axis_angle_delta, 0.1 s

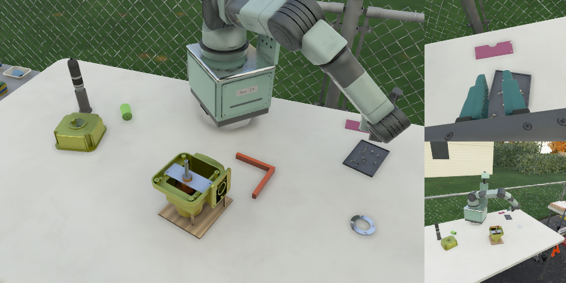R -285 402 132, -55 -57 -61, -71 70 -1, 24. Camera 514 995 810, -32 -69 -65, -91 42 0

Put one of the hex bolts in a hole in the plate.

position: -1.7 0.3 -4.9; rotation: -0.32 0.45 -0.83 7.2
